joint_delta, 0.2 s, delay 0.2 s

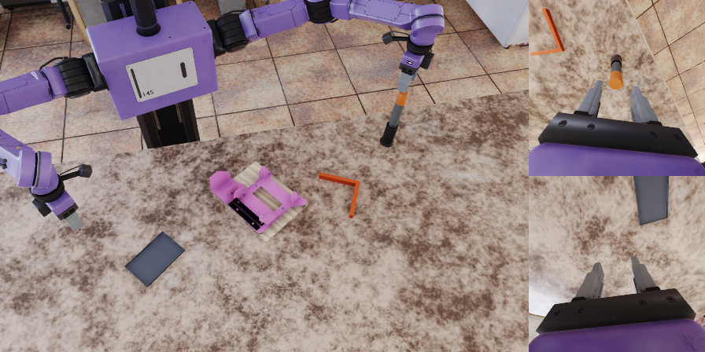R joints 134 69 57 104 67 118 -120, 471 -358 983, 0 0 -100, 93 37 0, 50. L joints 141 69 47 54 51 132 143, 456 648 1037, 0 1 -100, -52 85 1, 50. Torso joints 656. Base. Camera 1162 -136 1932, -52 24 -82, 41 91 0

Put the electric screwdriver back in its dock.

done
